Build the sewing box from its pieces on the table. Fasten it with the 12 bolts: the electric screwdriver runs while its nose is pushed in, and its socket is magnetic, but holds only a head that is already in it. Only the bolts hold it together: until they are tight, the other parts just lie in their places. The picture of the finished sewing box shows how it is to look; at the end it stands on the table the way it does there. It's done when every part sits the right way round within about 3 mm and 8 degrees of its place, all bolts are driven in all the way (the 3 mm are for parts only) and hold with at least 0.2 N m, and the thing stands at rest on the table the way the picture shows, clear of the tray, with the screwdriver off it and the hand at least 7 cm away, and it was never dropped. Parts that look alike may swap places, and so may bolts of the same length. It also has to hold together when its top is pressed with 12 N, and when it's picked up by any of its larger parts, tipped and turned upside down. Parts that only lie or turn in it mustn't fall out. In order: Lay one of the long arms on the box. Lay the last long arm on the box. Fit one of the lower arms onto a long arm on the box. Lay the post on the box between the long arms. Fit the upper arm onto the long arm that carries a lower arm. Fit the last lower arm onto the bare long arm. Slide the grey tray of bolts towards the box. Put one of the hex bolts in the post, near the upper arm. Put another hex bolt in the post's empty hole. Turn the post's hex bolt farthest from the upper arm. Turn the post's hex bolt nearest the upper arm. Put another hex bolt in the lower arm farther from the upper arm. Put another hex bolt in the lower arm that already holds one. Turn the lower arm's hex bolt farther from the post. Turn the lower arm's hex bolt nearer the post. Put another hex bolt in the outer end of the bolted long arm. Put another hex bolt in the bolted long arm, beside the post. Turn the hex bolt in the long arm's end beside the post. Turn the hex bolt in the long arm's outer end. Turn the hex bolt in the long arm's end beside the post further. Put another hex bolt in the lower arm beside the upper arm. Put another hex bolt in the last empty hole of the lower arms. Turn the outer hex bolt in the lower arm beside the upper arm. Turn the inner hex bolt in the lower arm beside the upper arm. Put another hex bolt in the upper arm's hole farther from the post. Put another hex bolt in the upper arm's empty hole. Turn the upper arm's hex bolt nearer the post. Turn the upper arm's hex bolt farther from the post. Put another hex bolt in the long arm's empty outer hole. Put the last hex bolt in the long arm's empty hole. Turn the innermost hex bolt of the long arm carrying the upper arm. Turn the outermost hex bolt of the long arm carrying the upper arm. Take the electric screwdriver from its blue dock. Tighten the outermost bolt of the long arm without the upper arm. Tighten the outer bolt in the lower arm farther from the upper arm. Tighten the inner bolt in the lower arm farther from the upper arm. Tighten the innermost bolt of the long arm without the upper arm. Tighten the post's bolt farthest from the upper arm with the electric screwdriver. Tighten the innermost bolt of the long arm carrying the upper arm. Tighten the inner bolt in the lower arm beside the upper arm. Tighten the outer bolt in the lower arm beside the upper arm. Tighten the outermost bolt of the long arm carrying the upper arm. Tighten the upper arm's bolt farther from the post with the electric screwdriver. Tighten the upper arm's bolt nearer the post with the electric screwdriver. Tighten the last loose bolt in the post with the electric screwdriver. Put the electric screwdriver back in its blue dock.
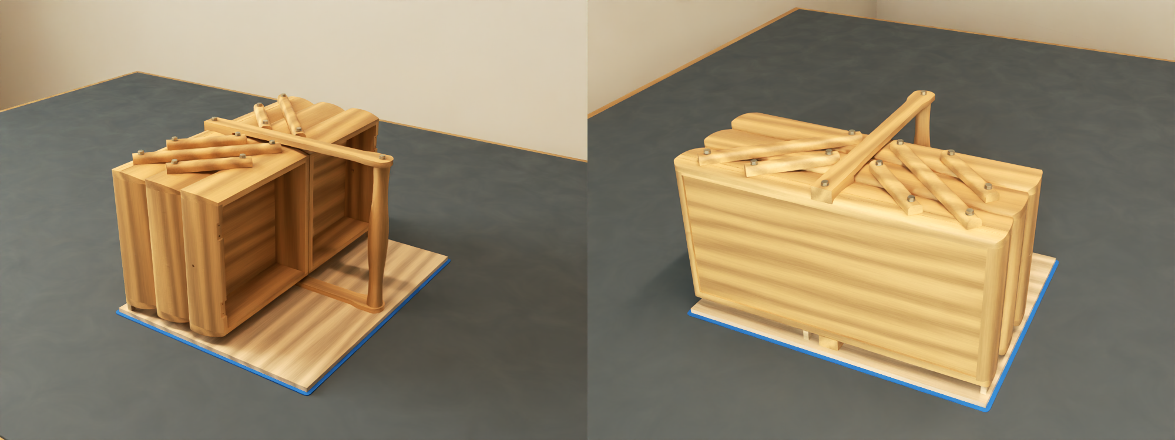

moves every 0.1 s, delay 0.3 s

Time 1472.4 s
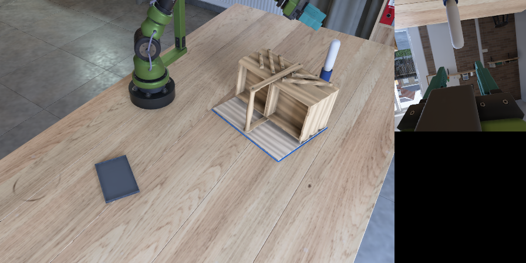C544 R606629520583539460543500590060e498572509

hold
hold
hold
hold
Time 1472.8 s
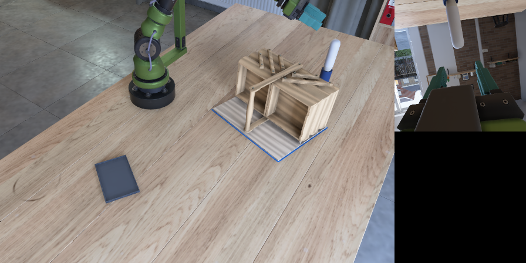C544 R606629520583539460543500590060e498572509

hold
hold
hold
hold
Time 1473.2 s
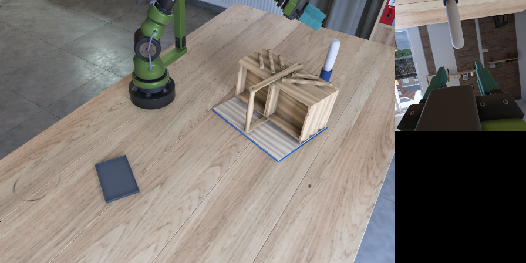C544 R606629520583539460543500590060e498572509

done
